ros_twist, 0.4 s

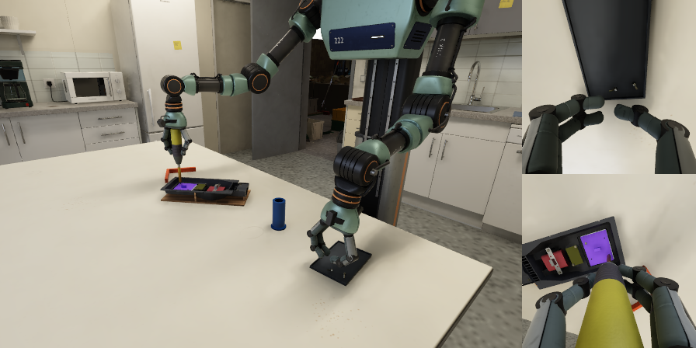R 572 -436 929, 1 -3 -100, 50 -87 3, 28, tips 0 -24 146, 12 21 146, -12 21 146. L 509 232 799, 15 -9 -98, 2 100 -9, 12, tips 0 15 130, 12 -14 130, -12 -14 131. Base. Camera 984 568 1221, -59 -73 -35, -78 63 0

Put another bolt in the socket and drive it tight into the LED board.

right_twist: {linear: {x: 0.004, y: 0.001, z: -0.007}, angular: {x: 0.00, y: 0.00, z: 0.00}}
right_gripper: {position: 0.013}
right_thumb: {thumb_x: 0.000, thumb_y: 0.000, thumb_z: 0.000}
right_index: {index_x: 0.000, index_y: 0.000, index_z: 0.000}
right_middle: {middle_x: 0.000, middle_y: 0.000, middle_z: 0.000}
left_twist: {linear: {x: 0.000, y: 0.000, z: 0.000}, angular: {x: 0.00, y: 0.00, z: 0.00}}
left_gripper: {position: 0.012}
left_thumb: {thumb_x: 0.000, thumb_y: 0.000, thumb_z: 0.000}
left_index: {index_x: 0.000, index_y: 0.000, index_z: 0.000}
left_middle: {middle_x: 0.000, middle_y: 0.000, middle_z: 0.000}
cmd_vel: {linear: {x: 0.000, y: 0.000}, angular: {z: 0.000}}
